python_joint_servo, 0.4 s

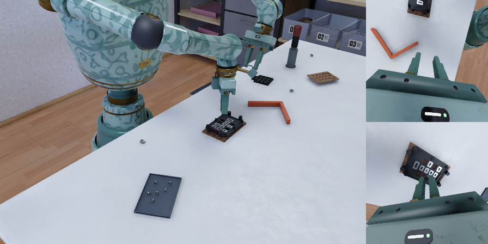R joints 85 -8 -108 67 -128 89 9, 461 68 834, 8 -10 -99, 70 -70 13, 11. L joints 65 73 -75 108 -103 76 -83, 412 302 901, 0 -42 -91, -100 1 0, 32. Torso joints 334. Base. Camera 1016 -773 1446, -55 62 -55, 75 66 0
right.servo_j([1.481, -0.143, -1.892, 1.175, -2.226, 1.559, 0.161])
right.gripper.move(0.011)
left.servo_j([1.135, 1.270, -1.312, 1.892, -1.796, 1.330, -1.449])
left.gripper.move(0.032)
torso.move(0.334)
base.move(0.000, 0.000, 0.000)

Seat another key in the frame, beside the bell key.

right.servo_j([1.447, -0.148, -1.855, 1.180, -2.330, 1.627, 0.685])
right.gripper.move(0.007)
